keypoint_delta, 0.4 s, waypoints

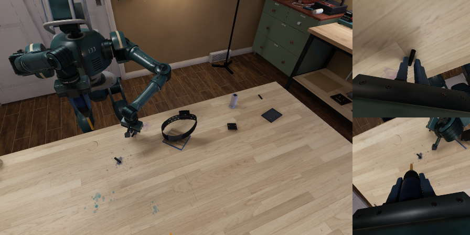R -364 544 583, 0 100 0, 96 0 28, 38. L -244 910 757, -8 97 24, -94 -16 31, 15. Base. Camera 1691, 0 72 69, 100 0 0

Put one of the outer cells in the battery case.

R500499500509500503490500498 L500506500500500500500500500 B500500500
